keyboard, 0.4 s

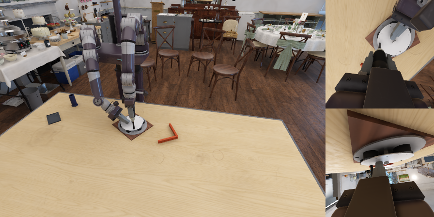R -223 738 845, 77 62 -18, 22 1 98, 0. L -175 626 796, 0 100 0, 3 0 100, 37. Base. Camera 782, 1 59 80, 100 -2 0

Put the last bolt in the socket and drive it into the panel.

L> r8 s1 q2 x9
